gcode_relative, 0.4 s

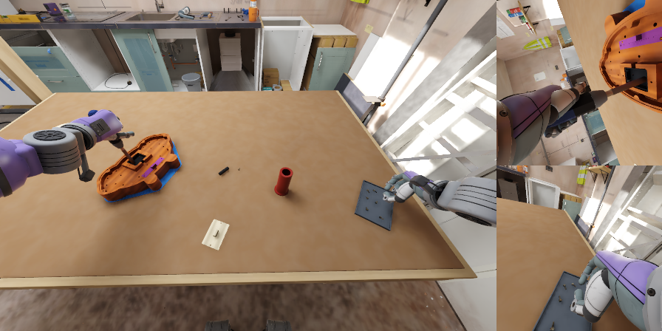R 449 -418 802, 17 24 -96, 82 -58 0, 4, tips 18 33 106, 18 61 107, 7 44 74, -10 40 66. L 609 451 935, 60 72 -34, -77 64 1, 0, tips 65 -96 79, 22 -41 83, 5 -37 76, -11 -30 62. Base. Head 0 50. Camera 179 0 1254, 64 0 -77, 0 -100 0

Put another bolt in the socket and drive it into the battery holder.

T1 G91 G1 X4.4 Y-8.1 Z4.7 A0.1 B-0.3 C-14.7 S3.4
T2 G91 G1 X0.0 Y0.0 Z0.0 A0.0 B0.0 C0.0 S0.1
